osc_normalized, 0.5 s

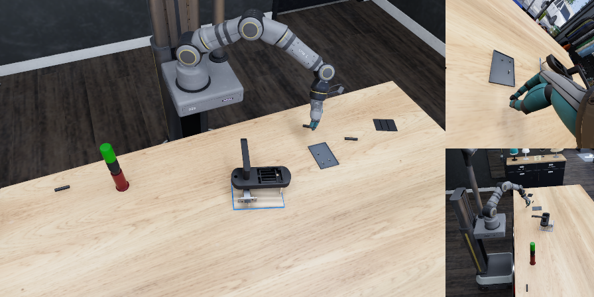R 429 380 820, -4 6 -100, 78 -62 -7, 1, tips 13 29 105, 14 49 106, 6 37 56. Base. Camera 1124 -264 1789, -58 22 -79, 35 94 0

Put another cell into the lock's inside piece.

[0.100, -0.033, 0.064, 0.039, 0.021, 0.053, 0.99, 0.000, 0.000, 0.000, 0.000, 0.000, 0.000, 0.000, 0.000, 0.000, 0.000, 0.000, 0.000]
